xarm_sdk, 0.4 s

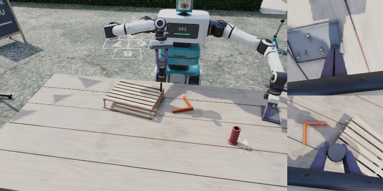R 408 -100 236, 34 10 -94, 27 -96 -1, 36. L 480 521 15, 0 0 -100, 96 -27 0, 2. Base. Camera 1634 -20 875, -82 -13 -56, -15 99 0
right.set_servo_cartesian([407.6, -99.7, 236.3, -179.6, -20.7, 15.6])
right.set_gripper_position(238)
left.set_servo_cartesian([480.4, 521.2, 15.0, -180.0, 0.0, 74.6])
left.set_gripper_position(11)
base.move(0.0, 0.0, 0.0)

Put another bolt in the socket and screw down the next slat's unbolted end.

right.set_servo_cartesian([407.0, -100.5, 231.3, -180.1, -20.0, 15.7])
right.set_gripper_position(135)
left.set_servo_cartesian([481.5, 512.4, 50.7, -181.2, 1.1, 71.5])
left.set_gripper_position(0)
base.move(-0.1, 0.0, 0.0)
